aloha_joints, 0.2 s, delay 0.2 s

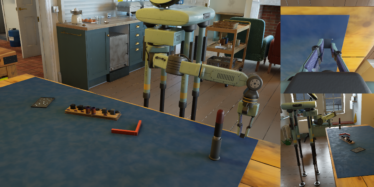R joints -38 101 -101 72 -83 85 109, 436 596 60, 13 0 -99, 0 100 0, 20. Torso joints 617. Base. Camera 1684 785 707, -79 -49 -37, -53 84 2
[-0.658, 1.768, -1.766, 1.265, -1.441, 1.487, 1.903, 0.16, 0.617, 0.000, 0.000, 0.000]

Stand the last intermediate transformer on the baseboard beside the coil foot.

[-0.905, 1.868, -2.036, 1.381, -1.750, 1.624, 2.236, 0.09, 0.617, 0.000, 0.000, 0.000]
